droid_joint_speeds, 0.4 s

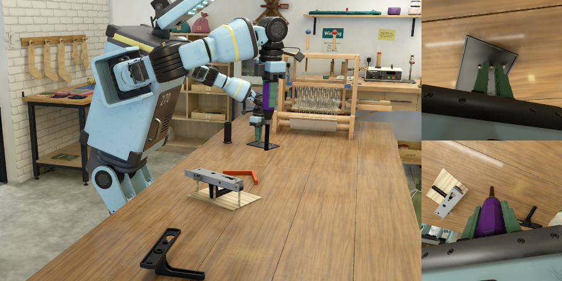R joints 125 49 -88 81 -81 106 3, 532 -349 403, 0 0 -100, 50 -86 0, 34. L joints 46 76 -51 59 -89 65 136, 350 704 32, 0 -1 -100, 37 93 -1, 12. Torso joints 470. Base. Camera 706 -1750 637, -24 94 -24, 97 24 1

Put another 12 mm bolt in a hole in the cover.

[0.00, 0.00, 0.00, 0.00, 0.00, 0.00, 0.00, 1.00, -0.01, -0.07, -0.01, -0.08, -0.01, -0.03, -0.02, 0.89, 0.000, 0.000, 0.000, 0.000]
